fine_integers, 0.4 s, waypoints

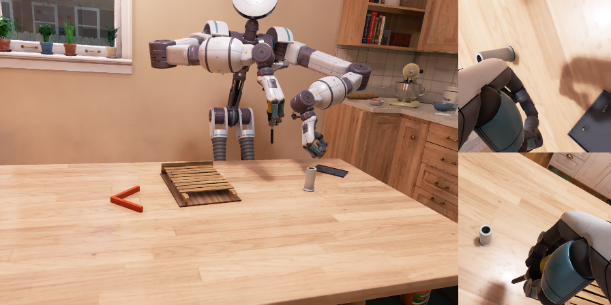R 752 -112 267, -25 11 -96, 97 -3 -25, 19, tips 22 39 153, 34 77 154, 9 80 154. L 718 175 109, 24 75 -62, -58 62 53, 0, tips 24 -50 133, 28 -65 135, 9 -55 88. Base. Camera 2050 -702 539, -91 30 -29, 29 96 8
75186,-11225,26680,-20844,-19969,1536,1926,2161,3903,15256,3352,7741,15449,886,7995,15367,71839,17500,10932,-6475,23782,10081,0,2397,-4974,13302,2776,-6494,13544,888,-5459,8751,0,0,0

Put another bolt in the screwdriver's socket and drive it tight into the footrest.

71918,-24960,22180,-20681,-21276,1523,482,2194,6201,14461,3156,6950,15235,835,6625,14782,68568,19502,8869,-5774,28522,8331,0,2434,-5083,13262,2780,-6351,13455,886,-5465,8770,3,5,0
